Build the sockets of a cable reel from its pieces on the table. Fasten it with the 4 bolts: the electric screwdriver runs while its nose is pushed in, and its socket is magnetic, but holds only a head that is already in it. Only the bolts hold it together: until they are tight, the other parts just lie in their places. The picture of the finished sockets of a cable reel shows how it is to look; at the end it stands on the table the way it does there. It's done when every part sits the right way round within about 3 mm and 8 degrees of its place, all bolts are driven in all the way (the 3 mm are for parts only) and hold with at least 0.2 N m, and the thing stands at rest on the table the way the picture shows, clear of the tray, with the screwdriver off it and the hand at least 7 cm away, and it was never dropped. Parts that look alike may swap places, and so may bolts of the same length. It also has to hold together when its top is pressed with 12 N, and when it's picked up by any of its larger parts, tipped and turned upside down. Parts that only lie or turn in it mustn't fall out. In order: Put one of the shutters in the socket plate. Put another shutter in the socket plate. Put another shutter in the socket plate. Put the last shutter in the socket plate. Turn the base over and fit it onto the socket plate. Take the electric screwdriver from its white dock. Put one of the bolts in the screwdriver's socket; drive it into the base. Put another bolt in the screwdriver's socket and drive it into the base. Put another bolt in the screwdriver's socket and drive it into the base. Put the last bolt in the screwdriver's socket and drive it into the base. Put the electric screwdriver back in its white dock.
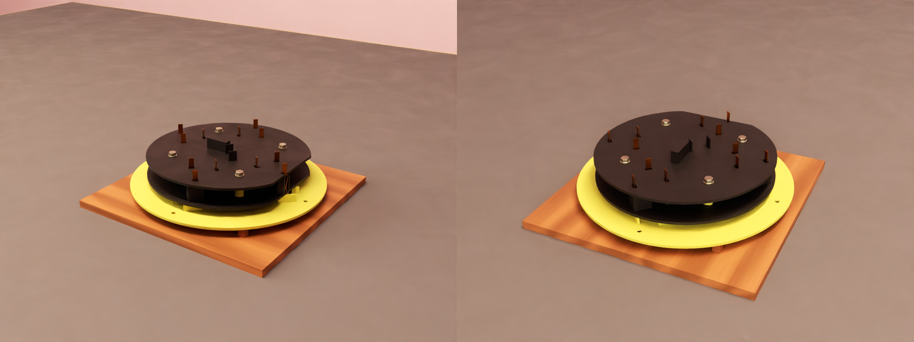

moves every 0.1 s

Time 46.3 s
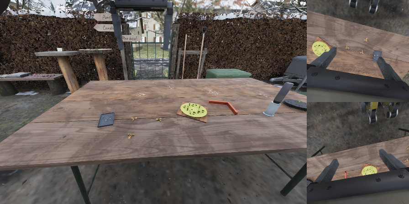C529 R575509294500600500400500493110e608488240 L490505331500600500400500493110e453484279 E496530

hold
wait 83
R500499500 L500499500
R500494500e500494500 L500494500e500494500
R500486500e500485500 L500486500e499485500
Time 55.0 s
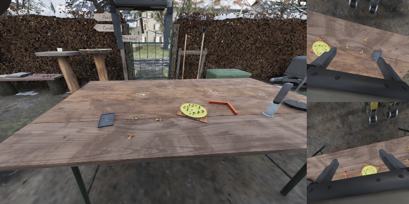C530 R575509294500600500400500493110e608489240 L490504331500600500400500493110e454485279 E496530

R500479500e501478500 L500479500e499477500
R500474500e501474500 L500474500e499473500
R500472500e501471500 L500471500e499470500
R500471500e502469500 L500471500e498468501
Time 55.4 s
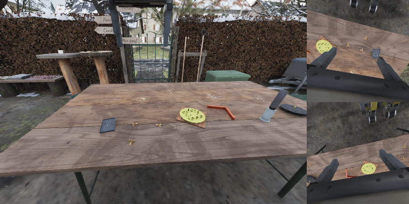C529 R575507294500600500400500493110e607488240 L490502330501600501400501493110e454485278 E496530

R500473500e503470500 L501473501e497468502
R500478500e505473500 L501477502e496469503
R500484500e506478500 L501483502e495474504
R500492500e506487500 L501491501e495482504
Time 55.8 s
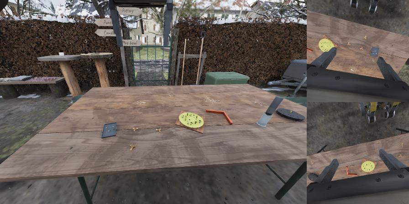C529 R575508294501600500400501493110e607488240 L490503331500600501400500493110e454485278 E496530

hold
hold
R500499500
hold
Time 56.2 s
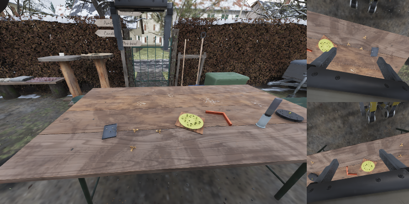C529 R575509294500600500400500493110e608488240 L490505331500600500400500493110e453484279 E496530

L500499500
hold
hold
E500502
E503519
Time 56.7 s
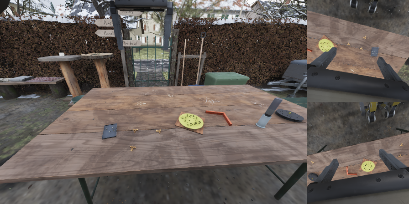C530 R575509294500600500400500493110e608488240 L490504331500600500400500493110e453484279 E496530

E508545
E513569
E513575
E510557
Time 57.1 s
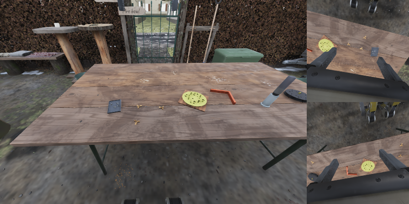C543 R578504293500600500400500497110e609483237 L494500333500600500400500497110e455479282 E499544

hold
hold
hold
hold
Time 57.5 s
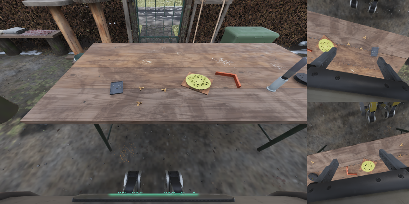C550 R579502293500600500400500499110e609481236 L496498334500600500400500498110e456477284 E500550

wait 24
B500500498
R501500498 L502500500 B500500493
R504500495500502500500e500500494 L506500500500502500500e509500498 B500500485
R507500493500503500500e499499489 L511500499500503500500e518501495 B499500477
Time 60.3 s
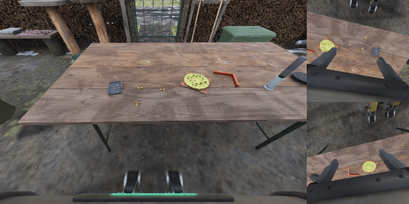C550 R580502291501600500400501500110e609481235 L497498334500600500400500500110e458477284 E500550

R508500490500503500500e499500486 L514499499500503500500e525502492 B499500468
R508500489500503500500e499500485 L523499492500508498500e531503489 B499500460
R508500490500504500500e499500486 L522500493 B499500453
R508500490500504500500e499500487 L513502497501504500500 B499500447
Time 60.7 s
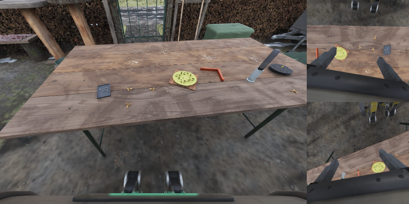C550 R583502287500600500400500506110e608481229 L505497332502600500400502508110e469479280 E500550

R506500491500503500500e498500487 L524508499503503500500 B499500441
R506500491500502500500e497500488 L520507499503502500500 B499500436
R507500491500502500500 L493499497499499502500 B498500431
R496499502500500499500 L497501502500500499500 B500500501
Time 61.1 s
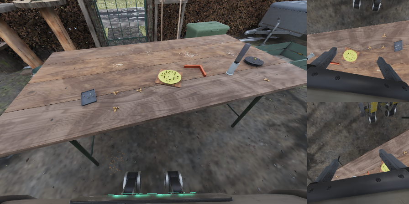C549 R584502286500600500400500507110e608482227 L509499332502600502400502509110e472481280 E499550

R499500500 L500501500
L504499498
hold
hold
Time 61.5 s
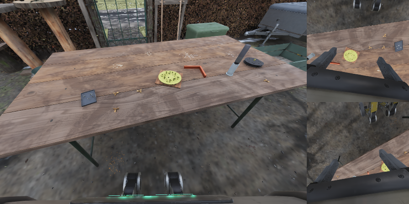C549 R584503286500600501400500507110e608482227 L509499332502600502400502509110e472481280 E499549

hold
R500500501 L500500500
hold
hold
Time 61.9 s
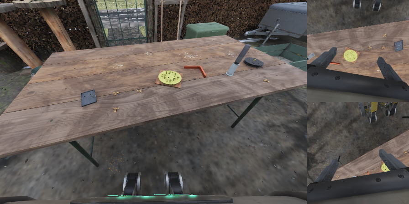C549 R584503286500600501400500507110e608482227 L509499332502600502400502509110e472481280 E499550

hold
L500500500
hold
hold
hold
hold
L500500500
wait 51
L499501501
L496503502499498500500
L491506505497496500500
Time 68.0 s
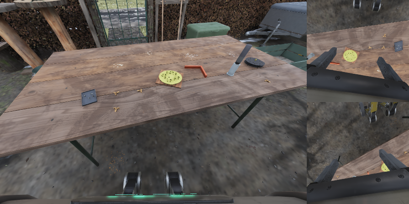C549 R584502286500600501400500507110e608482226 L509500332502600502400502509110e471480280 E499550

L486510508495494500500
L481515510493492500500
L476519510492491500500e477500512
L472523511491489500500
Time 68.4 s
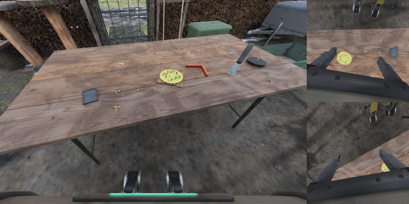C550 R585502285500600501400500508110e608481226 L503505336503600494400503499110e465481285 E500550

L469527511490488501500e471505516
L467531509489488502500
L465534507488487502500e464510517
L462537504488487502500e459514517
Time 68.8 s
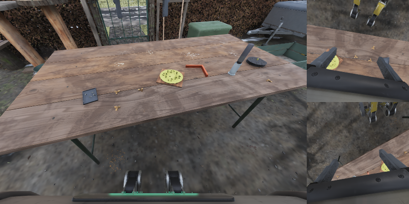C550 R585502285500600501400500508110e608481226 L489518340504598478402499481110e451484292 E500550

L461539500489488503500e456517515
L462540497490488503500e454519512
L462540494491488503500e453522510
L462540491492488504500e452525506
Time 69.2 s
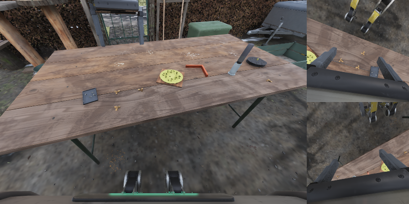C550 R585502285500600501400500508110e608481226 L472535339506593463408491463110e430493298 E500550

L463539488494488504500e451528502
L463537486496489504500e450529497
L464534485499488504500e451530492
L466532484501487504500e453531487
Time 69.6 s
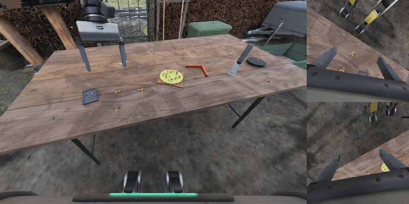C550 R585503285500600501400500508110e608482226 L453555332508590458418482445110e408506296 E500550

L466529483502487504500e456531482
L467526483504487504500e459528478
L468523483506486504500e462526474
L470520484507486504500e465524471
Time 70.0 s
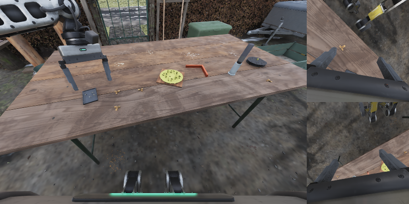C550 R585502285500600501400500508110e608482226 L441565326510593464431481431110e390518286 E500550

L471517484508486505500e469521470
Re500500500 L472514485508485505500e473517468
L473511486508485505500e477515468
L475508487508487506500
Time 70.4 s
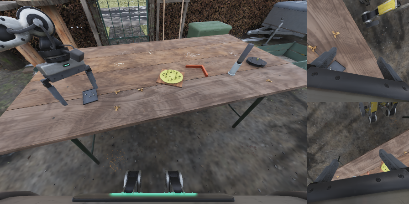C550 R585503285500600501400500508110e608482226 L426573318510597480452487413110e377527272 E500550

L477505487508488506500e484508471
L480505488508489505500
L483503490507490504500
L486501492506492504500
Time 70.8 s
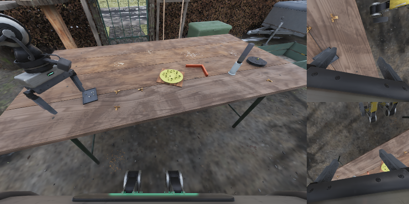C550 R585502285500600501400500508110e608481226 L417575312504600493469495405110e372529259 E500550

L488500493505493503500
L491500495503495502500e496504488
L495500497502497502500
L498500498
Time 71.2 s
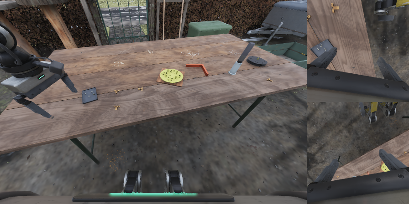C550 R585501285501600501400500508110e608481226 L413574310500600499477499403110e370529254 E500550

hold
hold
hold
hold
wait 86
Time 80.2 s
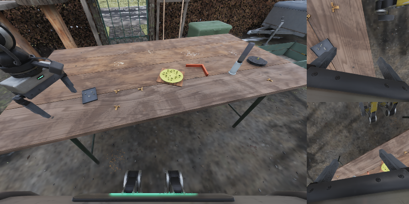C550 R585501285501600501400500508110e608481226 L413574310500600499477499403110e370529253 E500550

R501500499 L501500501 B500500495
R503500496500501500500e498499493 L504500504500501500500 B499500485
R506500491500503500500e496499487 L509500508500503500500 B498500475
R508500487500504500500e496500484 L513500510500504500500 B496500465
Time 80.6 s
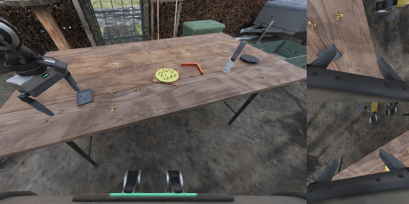C550 R587501282501600501401500511110e607480225 L416574312500600499474499403110e370529255 E500550

R509500487500504500500e495500483 L514500511500504500500 B496500456
R508500487500504500500e494500483 L513500511500504500500 B495500448
R507500488500504500500e494500484 L512500511500504500500 B495500441
R507499488500504500500e494499486 L512500509501504500500 B494501434
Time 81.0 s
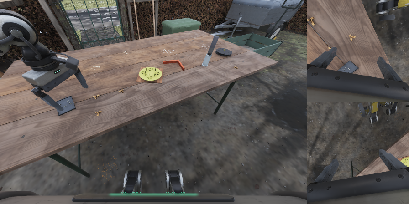C550 R590501277500600501401500517110e605481215 L421574317500600499469499405110e373529264 E500550

R506500489500503500500 L511500508501503500500 B494501429
R504500491500502499500e495500490 L508500506500502500500 B494500426
R504500494500502499500 L507500505500502500500 B493500424
R503500495500502500500e496498494 L506500504500502500500 B493501422
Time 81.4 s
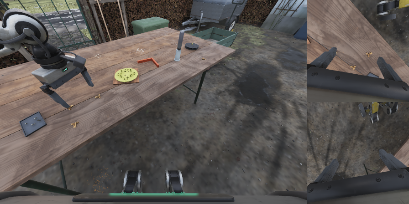C550 R592501273501600501402500521110e603481214 L425574320500600499465499406110e374529265 E500550

B493501423
B494500425
R499500502 L498500499 B494500429
R498500503499499500500 L497499497500499500500 B494500433
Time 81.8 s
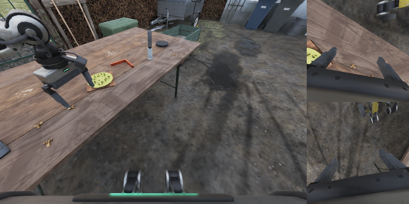C550 R592501273500600501402500521110e603481213 L425574320500600499465499406110e374529266 E500550

R496499505499498500500e503500508 L494500496500498500500 B494501439
R496499507500498500500 L492500495501498500500 B495501446
R495500510500497500500e505501511 L490500493501497500500 B496500454
R494500511500496500500e507501514 L489500491500497500500 B497500463
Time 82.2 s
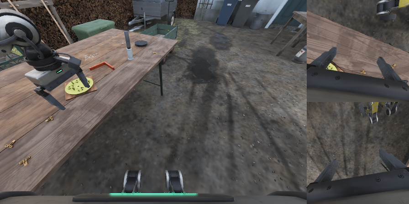C550 R590501277500600500401500517110e604480216 L421574317500600500469500405110e373529263 E500550

R494501512500496500500e507501515 L488500490499496500500 B498500473
R492500513500496500500e506500516 L486500490500496500500 B499500483
R491500514500496500500e504499517 L486500489500496500500 B500500493
R491500513500496500500 L487500489500496500500 B504500499
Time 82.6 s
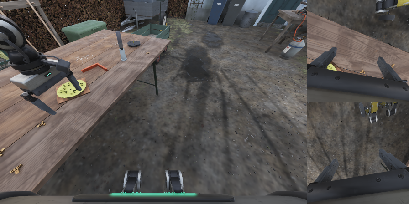C550 R587501283500600500401500511110e606480221 L416574312500600500474500403110e371529258 E500550

R492500510500497500500e501498511 L489500491500497500500 B513500500
R495500507500498500500 L494501495500498500500 B523500500
R499501505 L498501499 B533500500
Re503502503 B542500500
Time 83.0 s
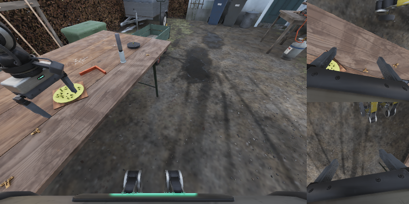C550 R585501285500600501400500508110e606480222 L413574310500600500477500403110e370529251 E500550

B549500499
R500501502 L500501501 B555500499
B560500500
B564500500
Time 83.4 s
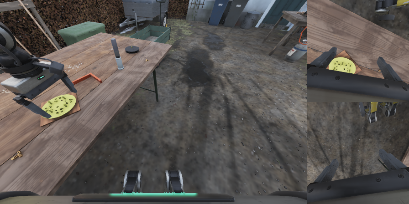C550 R585501285500600500400500508110e607480222 L413574310500600500477500403110e370529250 E500550

B566500500
L500500500 B566500500
B564500500
B562500499
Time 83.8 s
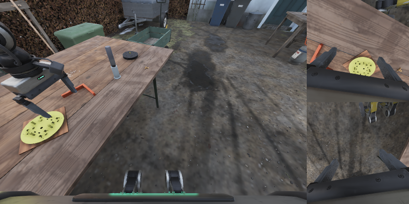C550 R585501285500600500400500508110e607480225 L413574310500600500477500403110e370529253 E500550

B558500499
B552500500
B545500500
B538500500
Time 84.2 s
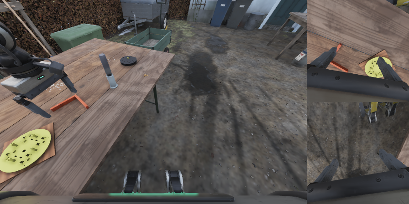C550 R585501285500600500400500508110e607480223 L413574310500600500477500403110e370529251 E500550

B529500500
B520500500
B510500500
B503500502
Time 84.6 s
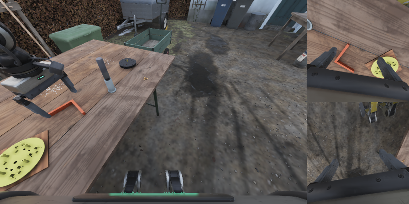C550 R585501285500600500400500508110e607480225 L413574310500600500477500403110e370529253 E500550

R499500501501499500500 L498499497500499500500 B501500508
R496500505500498500500 L494500494500498500500 B503500517
R493500510500497500500 L491501492500497500500 B505500526
R492500511500497500500 L490501491500496500500 B508500533
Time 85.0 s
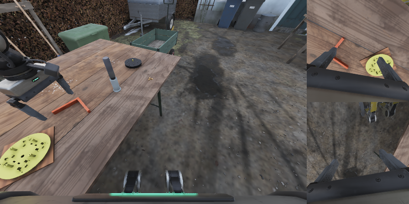C550 R583501288500600501400500505110e606479225 L410574307500600500480500402110e369529252 E500550

R492500510500497500500 L490500489500496500500 B510500540
R492500511500497500500 L490500490500497500500 B511500548
R492500510500496500500 L490500490500497500500 B512501555
R492500509500496500500 L491500490500497500500 B513501560
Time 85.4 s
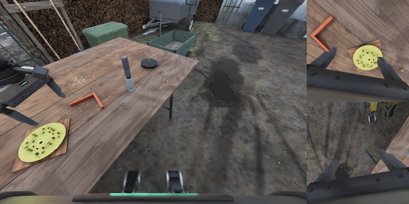C550 R579501292500600500400500499110e604476228 L406574302500600500485500401110e368529246 E500550

R493500508500497500500 L492500491499497500500 B514501565
R495500507 L494500492499498500500 B515501570
R495500506501498500500 L494500493500498500500 B516501574
R495500506 L495500494500498500500 B516501577
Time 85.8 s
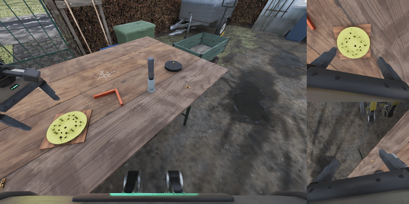C550 R577501295500600501400500496110e602475233 L403574299500600500489500401110e367529238 E500550

R496500504500498500500 L496500495500498500500 B516501579
R497500503 L497500496 B517501580
R498500502 L497500497 B517501580
B517502579
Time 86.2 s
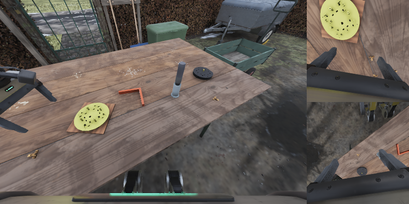C550 R576501297500600501400500494110e602474231 L402574297500600500490500400110e367529238 E500550

B517502578
R500500499 L501501501 B517501576
R502500498 L502500503 B516501573
R504500497500501500500 L504500504500501500500 B514501569
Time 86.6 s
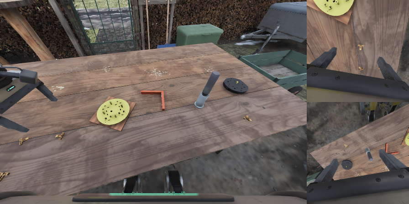C550 R576501296500600501400500494110e602474235 L402574298500600500490500400110e367529236 E500550

R503500495500502500500 L504500504 B513501564
R504500494500502500500 L504500505500502500500 B513500559
R506500494500502500500 L506500507 B512500553
R507501493500503500500 L507500509500503500500 B510500546
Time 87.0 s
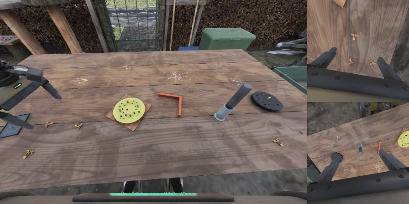C550 R578501294500600500400500498110e603475230 L405574301500600500487500401110e368529241 E500550

R506500491500503500500 L507500509500503500500 B508501538
R506499491500503500500 L508500509500503500500 B506501531
R507500491500503500500 L509500510500503500500 B505500523
R509500490500503500500 L510499510500503500500 B503500515
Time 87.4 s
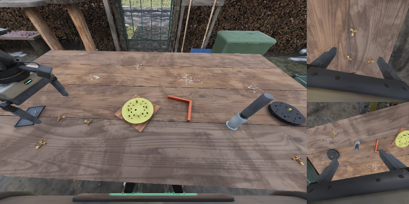C550 R581501290501600500400501503110e605478229 L409574305500600499482500402110e368529246 E500550

R509500489500504500500 L512499511500504500500
R507500489500504500500 L511500510500504500500
R506500491 L508500508500503500500
R505500495500501500500 L505500505
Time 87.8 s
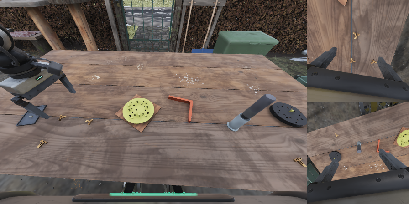C550 R585501285500600501400500507110e607480226 L413574309500600499477499403110e369529253 E500550

R502500498500501500500 L502500502
hold
hold
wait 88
L500501500500500500488
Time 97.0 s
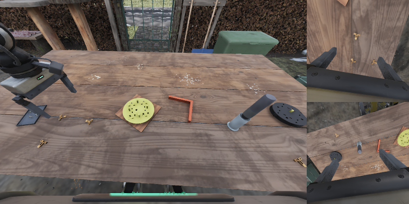C550 R585501285500600501400500508110e608481226 L413574310500600499478499403110e370530253 E500550

L501508500
L502516501500501500482
L503523501
L504527501500501500483
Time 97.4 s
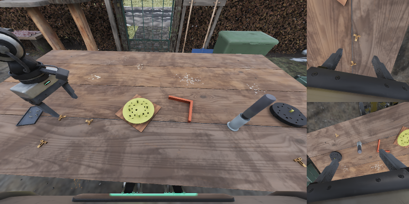C550 R585501285500600501400500508110e608481226 L414579310500600499477499403080e370531254 E500550

L504528502
L504528502500501500482
L504528502
L504528501501501500484
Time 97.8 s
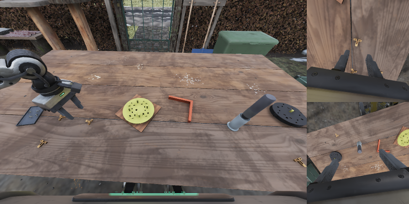C550 R585501285500600501400500508110e608481226 L416593311500600499475499403045e370534255 E500550

L503527501
L503525501500501500493
L502520501
L502514500
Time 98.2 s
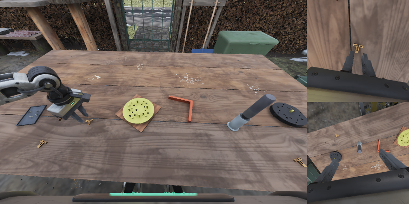C550 R585501285500600501400500508110e608481226 L417604311500600499474499403022e371537257 E500550

L501507500
hold
L500500500
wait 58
L500501500
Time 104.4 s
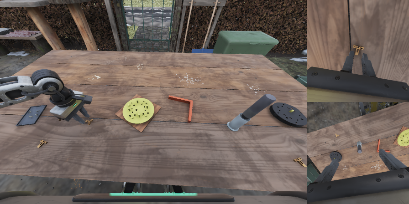C550 R585501285500600501400500508110e608481226 L417606311500600499474499403022e371537258 E500550

L500506501
L501512501
L501513501
L500510501
